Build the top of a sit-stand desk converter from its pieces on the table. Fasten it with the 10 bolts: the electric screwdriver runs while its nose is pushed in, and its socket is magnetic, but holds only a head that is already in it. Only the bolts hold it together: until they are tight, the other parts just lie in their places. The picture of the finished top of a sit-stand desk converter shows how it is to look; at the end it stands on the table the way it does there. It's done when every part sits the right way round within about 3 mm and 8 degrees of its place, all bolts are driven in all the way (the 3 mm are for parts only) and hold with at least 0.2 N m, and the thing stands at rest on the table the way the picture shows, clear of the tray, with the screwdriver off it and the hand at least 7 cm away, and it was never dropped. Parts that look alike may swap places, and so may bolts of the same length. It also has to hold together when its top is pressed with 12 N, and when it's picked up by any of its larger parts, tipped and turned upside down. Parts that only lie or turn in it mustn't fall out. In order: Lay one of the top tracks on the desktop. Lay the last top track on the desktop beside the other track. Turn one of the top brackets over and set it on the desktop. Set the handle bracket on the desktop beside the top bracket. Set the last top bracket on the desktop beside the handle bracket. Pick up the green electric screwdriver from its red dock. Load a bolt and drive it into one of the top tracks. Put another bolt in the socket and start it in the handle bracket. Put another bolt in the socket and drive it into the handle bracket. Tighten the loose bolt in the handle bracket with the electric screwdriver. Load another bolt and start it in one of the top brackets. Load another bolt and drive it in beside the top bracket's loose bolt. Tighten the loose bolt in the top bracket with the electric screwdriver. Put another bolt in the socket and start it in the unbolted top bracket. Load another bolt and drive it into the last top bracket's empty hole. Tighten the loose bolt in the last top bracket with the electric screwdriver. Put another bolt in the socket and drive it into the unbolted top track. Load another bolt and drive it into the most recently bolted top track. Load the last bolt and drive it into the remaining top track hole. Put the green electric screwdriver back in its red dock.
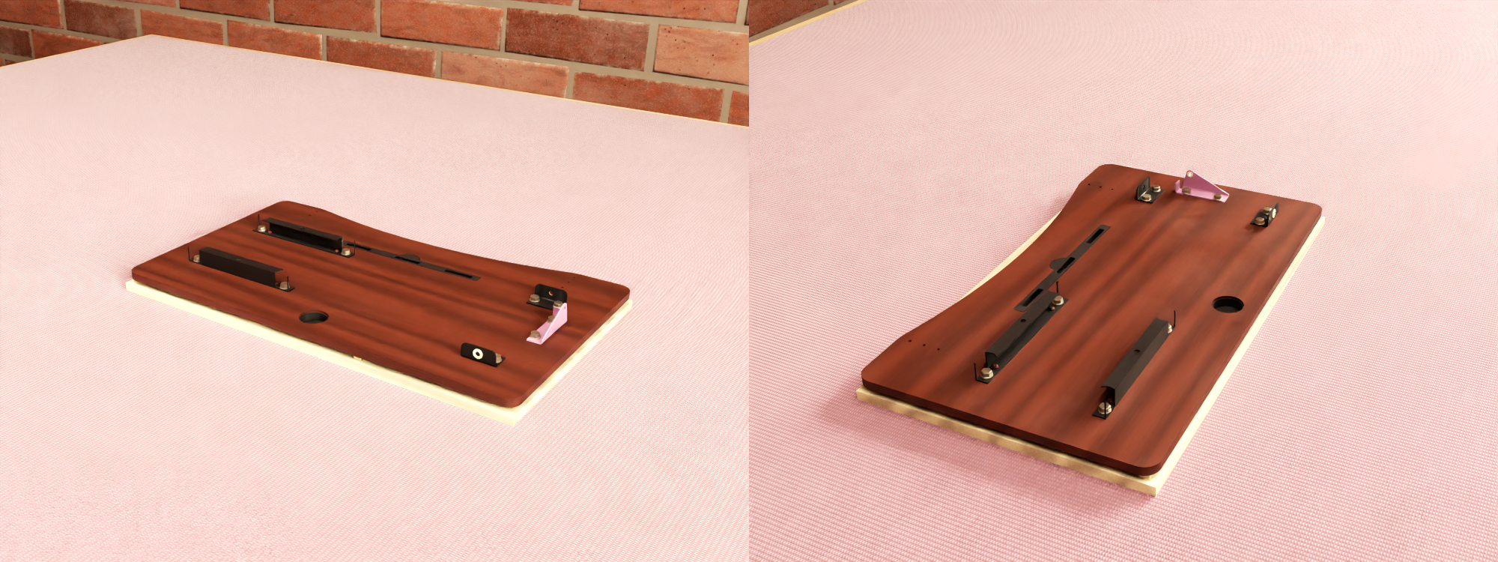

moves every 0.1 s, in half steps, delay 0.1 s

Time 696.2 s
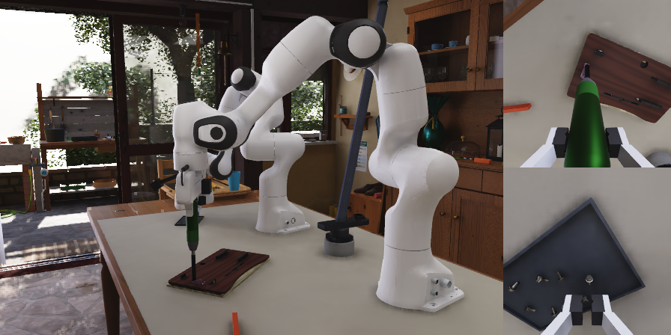C508 R434617715499600499564501577008e500475728 L459569534499600501507499600033e563463515

R501512504
R498508501
hold
R500504500
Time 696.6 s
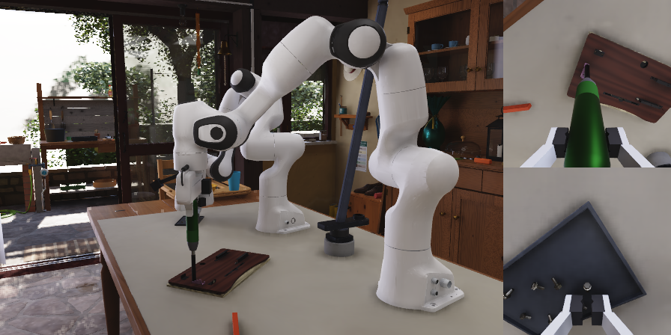C508 R434619716499600499564501577008e499477730 L459569534499600501507499600033e563463514

R500506500
R500506500
hold
hold
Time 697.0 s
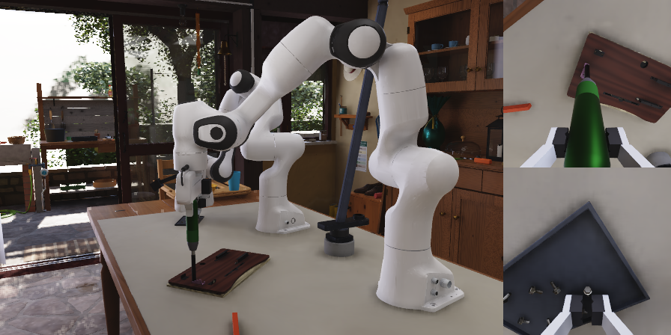C508 R434620716499600499564501577008e498478730 L459569534499600501507499600033e563463515

hold
hold
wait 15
R500502500
hold
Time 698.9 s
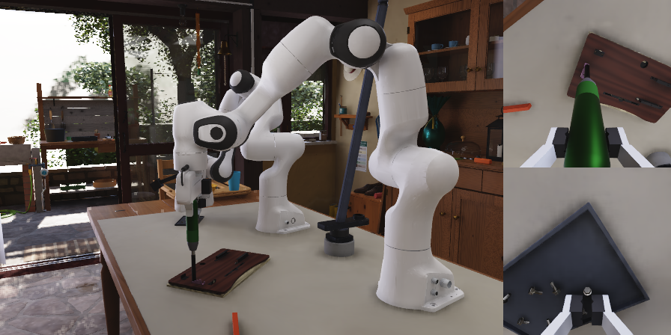C508 R434620716499600499564501577008e498478730 L459569534499600501507499600033e563463515

hold
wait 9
R500500500500500500493
hold
hold
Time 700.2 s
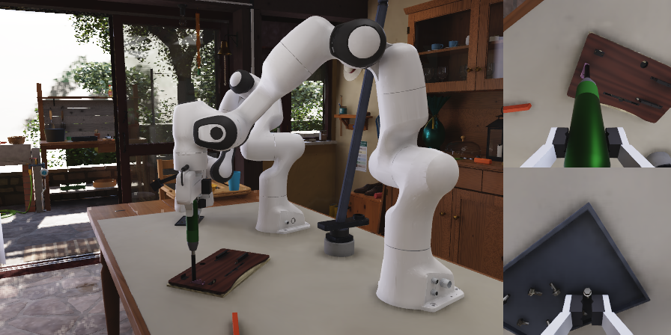C508 R434620716499600499564501577008e498478731 L459569534499600501507499600033e563463515

hold
hold
hold
hold
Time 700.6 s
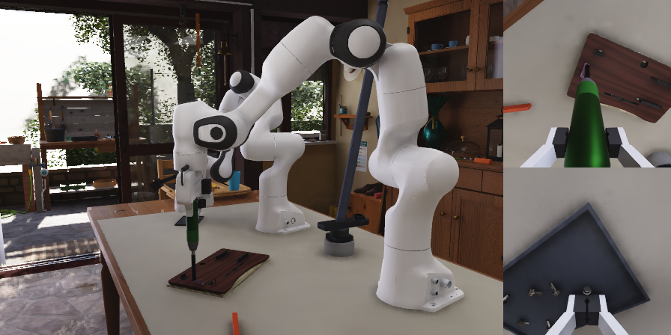C508 R434620716499600499564501577002e498478731 L459569534499600501507499600033e563463515

hold
hold
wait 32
R500498500
R500480500
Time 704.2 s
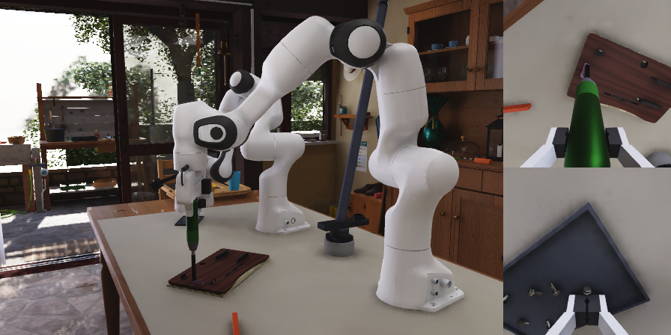C508 R434620716499600499564501577002e498478730 L459569534499600501507499600033e563463515

R499456498
R483448485499510498500
R462454468496522493500e505478471
R448468453496528491500
